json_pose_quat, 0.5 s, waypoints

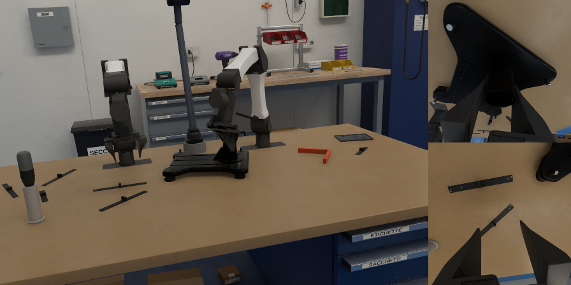R 399 -297 887, 2 4 -100, -5 100 4, 75. L 293 84 844, 2 -25 -97, 100 2 2, 52. Camera 1686 -300 1251, -94 22 -26, 24 97 -6
{"right": {"position": [0.399, -0.297, 0.887], "rotation": [0.012, -0.023, 0.999, 0.021], "gripper": 0.075}, "left": {"position": [0.293, 0.084, 0.844], "rotation": [0.097, 0.694, 0.709, -0.083], "gripper": 0.052}}

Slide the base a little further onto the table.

{"left": {"position": [0.293, 0.085, 0.844], "rotation": [0.096, 0.693, 0.710, -0.084], "gripper": 0.075}}
